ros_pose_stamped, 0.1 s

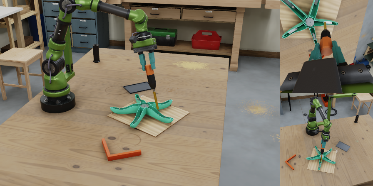R 463 6 246, 25 -24 -94, 96 -3 26, 31. Camera 788 -1380 809, -23 87 -44, 97 25 -1
pose: {position: {x: 0.4626, y: 0.0060, z: 0.2464}, orientation: {x: 0.718, y: 0.674, z: 0.008, w: 0.175}}
gripper: {position: 0.0313}

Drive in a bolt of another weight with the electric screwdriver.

pose: {position: {x: 0.4624, y: -0.0020, z: 0.2404}, orientation: {x: 0.719, y: 0.674, z: 0.012, w: 0.170}}
gripper: {position: 0.0212}
